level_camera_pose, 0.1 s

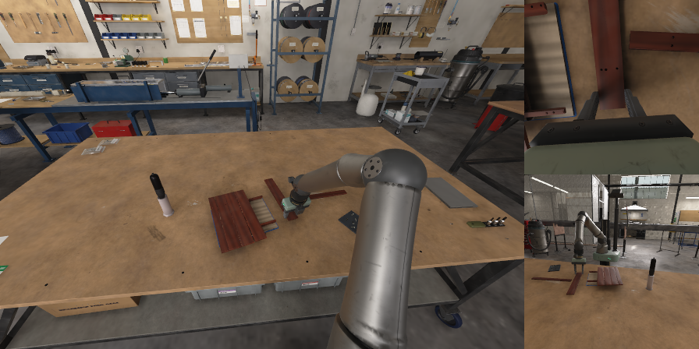R 131 673 608, -9 97 24, 94 0 34, 47. Base. Camera 1454, 0 60 80, 100 0 0
R533668402491597524594500534047 B500500500

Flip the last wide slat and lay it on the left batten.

R533669401491597524593500536064
